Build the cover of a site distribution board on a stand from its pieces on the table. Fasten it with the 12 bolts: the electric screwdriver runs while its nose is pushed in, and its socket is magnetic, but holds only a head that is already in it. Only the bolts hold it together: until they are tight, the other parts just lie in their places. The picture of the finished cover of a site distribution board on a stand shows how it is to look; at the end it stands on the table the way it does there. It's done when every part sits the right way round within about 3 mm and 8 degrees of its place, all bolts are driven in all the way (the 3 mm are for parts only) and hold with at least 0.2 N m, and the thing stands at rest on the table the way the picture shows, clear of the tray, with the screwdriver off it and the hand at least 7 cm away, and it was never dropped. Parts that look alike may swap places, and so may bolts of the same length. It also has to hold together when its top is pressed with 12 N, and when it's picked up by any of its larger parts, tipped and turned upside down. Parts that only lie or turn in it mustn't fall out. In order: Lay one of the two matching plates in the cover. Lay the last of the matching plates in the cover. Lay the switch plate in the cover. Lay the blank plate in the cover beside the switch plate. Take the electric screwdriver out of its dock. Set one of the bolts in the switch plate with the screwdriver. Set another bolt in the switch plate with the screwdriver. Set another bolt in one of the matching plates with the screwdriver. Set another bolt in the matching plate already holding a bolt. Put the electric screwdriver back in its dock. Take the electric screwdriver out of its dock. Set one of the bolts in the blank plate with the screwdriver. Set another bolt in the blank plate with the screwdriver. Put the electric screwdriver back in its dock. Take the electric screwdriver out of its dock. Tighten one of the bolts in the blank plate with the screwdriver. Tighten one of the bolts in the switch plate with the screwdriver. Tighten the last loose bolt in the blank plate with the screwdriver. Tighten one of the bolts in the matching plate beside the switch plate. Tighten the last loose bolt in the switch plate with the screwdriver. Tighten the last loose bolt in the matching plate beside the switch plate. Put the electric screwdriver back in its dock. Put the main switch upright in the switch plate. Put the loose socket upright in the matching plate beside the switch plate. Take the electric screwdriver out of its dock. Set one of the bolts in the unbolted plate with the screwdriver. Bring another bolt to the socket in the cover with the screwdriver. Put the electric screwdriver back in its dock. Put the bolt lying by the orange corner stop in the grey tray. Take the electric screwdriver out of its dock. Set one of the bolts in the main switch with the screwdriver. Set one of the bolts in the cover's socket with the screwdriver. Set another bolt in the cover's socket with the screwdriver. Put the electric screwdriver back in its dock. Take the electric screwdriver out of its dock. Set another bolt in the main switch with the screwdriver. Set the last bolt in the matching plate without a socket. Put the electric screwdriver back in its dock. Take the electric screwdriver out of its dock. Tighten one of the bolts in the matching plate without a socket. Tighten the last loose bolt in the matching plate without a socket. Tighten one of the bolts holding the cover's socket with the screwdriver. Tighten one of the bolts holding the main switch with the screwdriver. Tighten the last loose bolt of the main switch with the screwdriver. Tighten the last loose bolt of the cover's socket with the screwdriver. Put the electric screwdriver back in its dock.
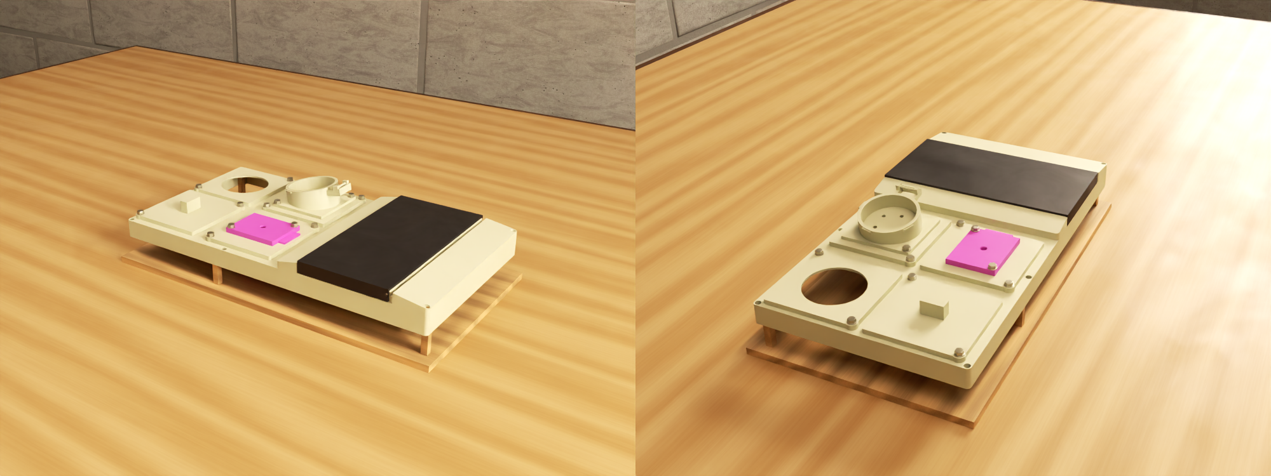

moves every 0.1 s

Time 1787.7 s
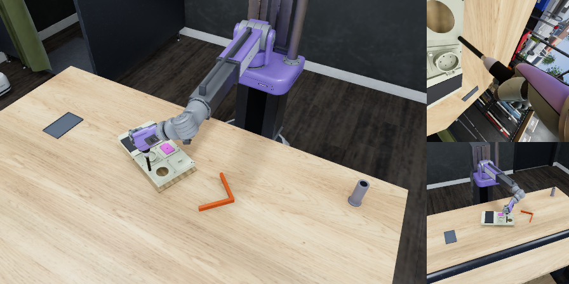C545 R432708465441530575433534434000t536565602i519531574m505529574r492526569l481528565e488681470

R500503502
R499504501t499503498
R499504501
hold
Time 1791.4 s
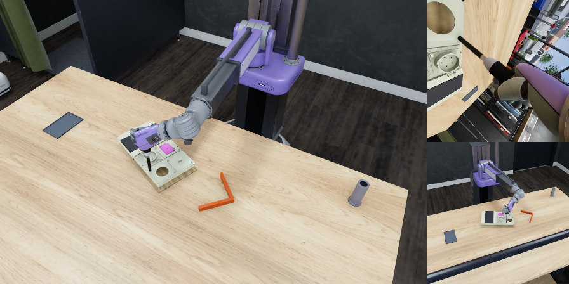C545 R433708467440531574432529432000t536566601i519531574m505529574r492526569l482529564e489682471

R509503517487500507500
R510504518486500508500
R509506519486500508500t498504498
R509506518486500508500
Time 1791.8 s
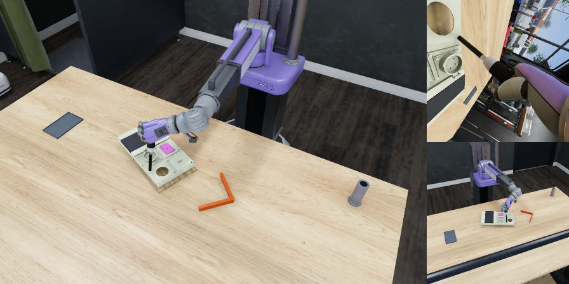C545 R437711474436538567430507429000t536566601i519531574m505529574r492526569l482529564e496686483

R507506514488500506500l502500500
R505504510492500504500
hold
R500499502499500501500l503501499
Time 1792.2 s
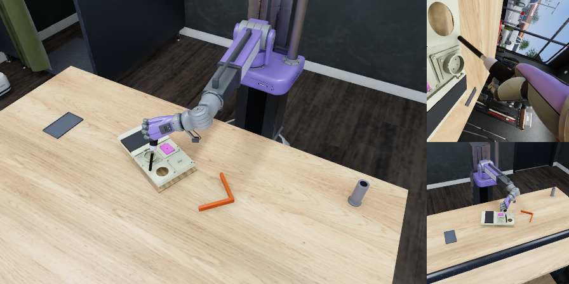C545 R438712477434541563430497428000t536566602i519531574m505529574r492526570l482528565e499689490

R499497501l501501499
R500496501
hold
R500498501l501500500
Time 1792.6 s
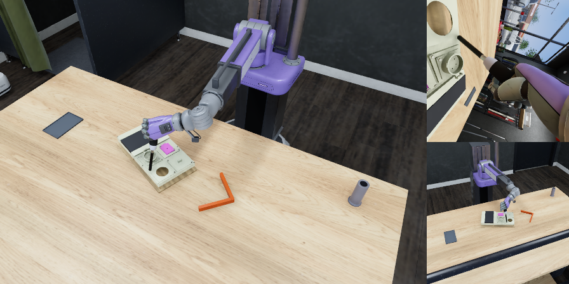C545 R438712477434541563430497428000t536566602i519531574m505529574r492526570l481529564e499689490

Ri501500481
hold
hold
Rl502500499
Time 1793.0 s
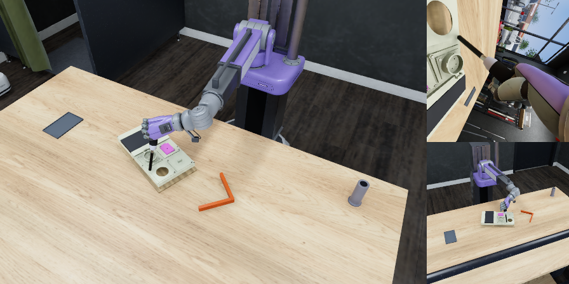C545 R438712477434541563430497428000t536566602i519531574m505529574r492526570l481529565e499689490

hold
hold
hold
hold
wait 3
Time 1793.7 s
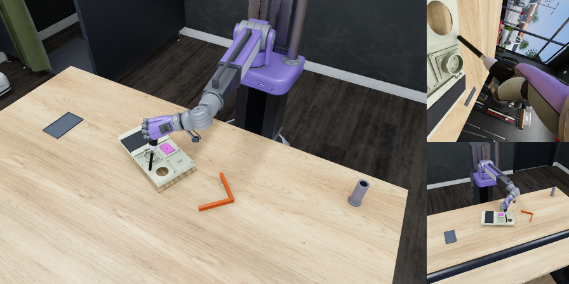C545 R438712477434541563430497428000t536566602i519531574m505529574r492526570l481528565e499689490

hold
hold
Rl502501499
Rt498503498
hold
hold
hold
Ri500500482l503501498
hold
hold
Rl502500499
hold
Rt498504498
Ri501500482
Rl503501499
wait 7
R500498501t499504498
R500495501
R500492501
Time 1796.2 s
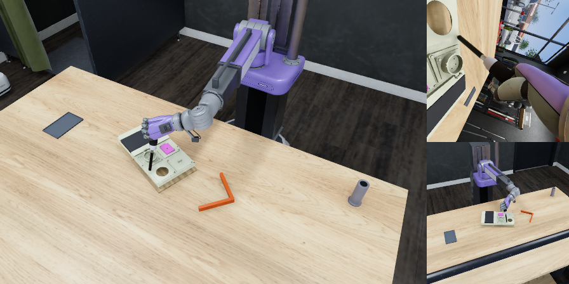C545 R438711477434540563430497428000t536565602i519531574m505529574r492526570l482529564e499689490

R501486502500501500500
R502482502501501500500l503502499
R505482503505501500500i500500482
R509484504509501500500
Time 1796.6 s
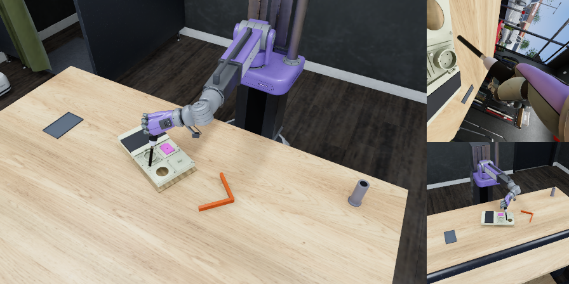C545 R439705477434538565429499429000t536565602i519531574m505529574r492526570l482529565e500684489

R513486504512501500500
R515489505515502501500t498504498
R515493506515502501500
R513497506513502500500l503501499
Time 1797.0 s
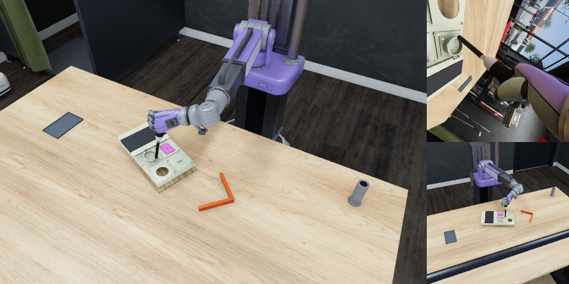C545 R445700479435523572428513432000t536565602i519531574m505529574r492526570l482530565e505683486

R508502504509501500500
R505506502505501500500
R502507502502501500500
R501505501l503500499
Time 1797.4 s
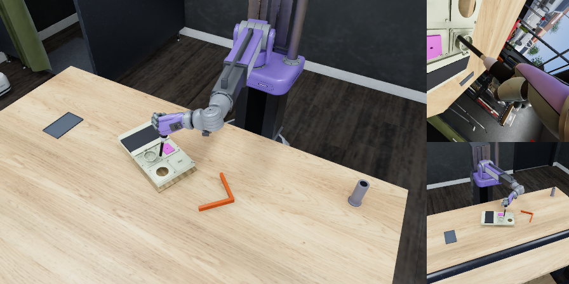C545 R448702480436515575427519434000t536565602i519531574m505529574r492526570l482530565e507686485

R500502501
hold
hold
Rl503501498
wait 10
R500500501
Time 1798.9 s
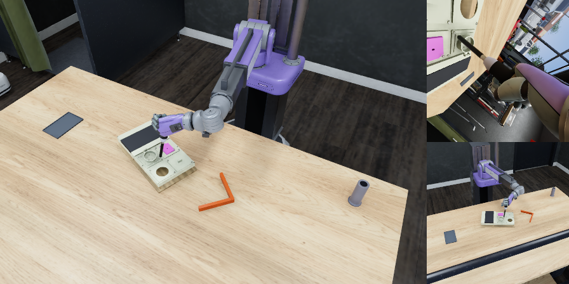C545 R448703480436515575427519434000t536565602i519531574m505529574r492526570l482529564e507687485

R500501501500500500500
R500501501l503501499
R500501501
hold
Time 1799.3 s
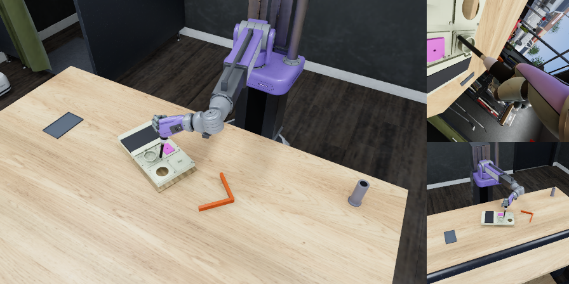C545 R448704480436515575427519434000t536565602i519531574m505529574r492526570l482529565e507688485

R500500502
R499500502
hold
R499499501i501500482
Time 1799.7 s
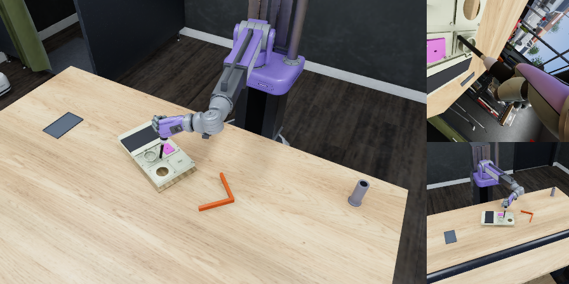C545 R448705480436515575427519434000t536565602i519531574m505529574r492526570l482529565e507689485

R500499501
hold
hold
hold
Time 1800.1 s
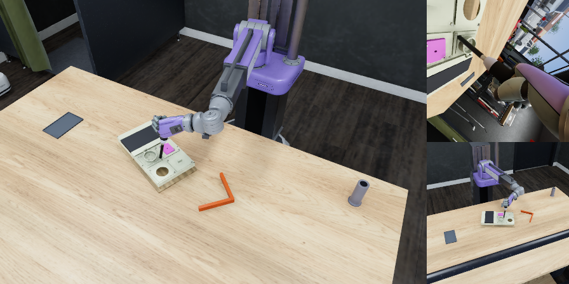C545 R448705480436515575427519434000t536565602i519531574m505529574r492526570l482529565e507689485

R499500501
R498501501
R497501501
R497501501
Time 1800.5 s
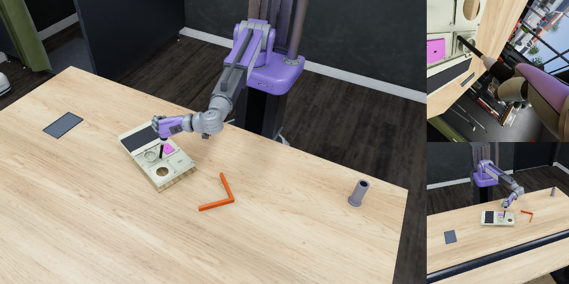C545 R448705480436515575427519434000t536565602i519531574m505529574r492526570l482529564e507689485

R497501502
R497500502
R497500501
Ri500500482
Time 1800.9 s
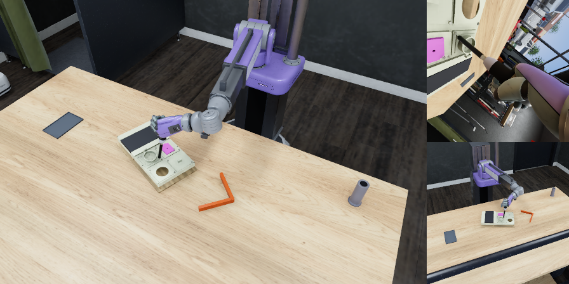C545 R447705480436516575427519434000t536565602i519531574m505529574r492526570l482529564e506688485

hold
hold
Rt498504498
hold
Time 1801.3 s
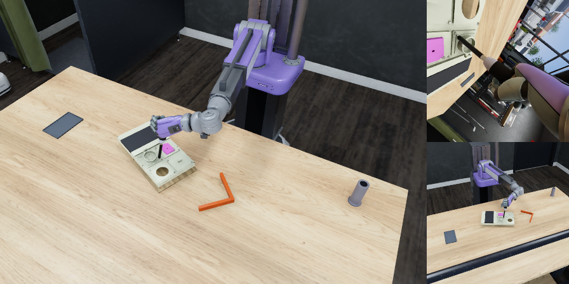C545 R447705480436516575427519434000t536565602i519531574m505529574r492526570l482529564e506689485

hold
R498500501
hold
R498500500
hold
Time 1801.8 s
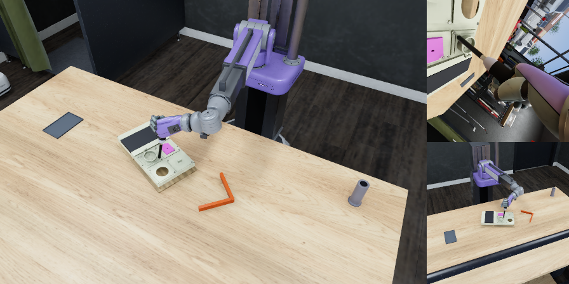C545 R446705480436516575427520434000t536565602i519531574m505529574r492526570l482529565e506688485

hold
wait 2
R500501501i501500482
R502501501
R498500501500500497500
